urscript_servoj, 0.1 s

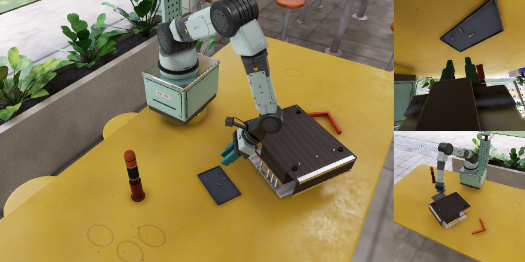R joints 24 53 11 107 -42 55 -14, 339 -220 102, -47 -30 -83, 55 -83 -1, 26. Camera 673 -879 911, -42 60 -68, 82 57 0
servoj([0.4156, 0.9196, 0.1906, 1.8672, -0.7366, 0.9596, -0.2455])
rq_move(184)

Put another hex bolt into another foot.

servoj([0.4263, 0.9075, 0.1742, 1.9451, -0.8603, 0.8037, -0.2820])
